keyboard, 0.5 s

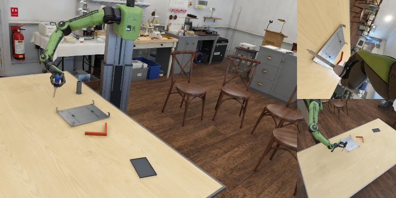R -517 711 1652, 12 38 -92, 96 18 20, 25, tips 16 29 123, 23 69 125, 7 69 124, -10 43 56. Base. Camera 1657, 6 40 91, 99 -15 0

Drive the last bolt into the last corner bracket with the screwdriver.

> d18 r12 w7 k8 q5 l1 x15
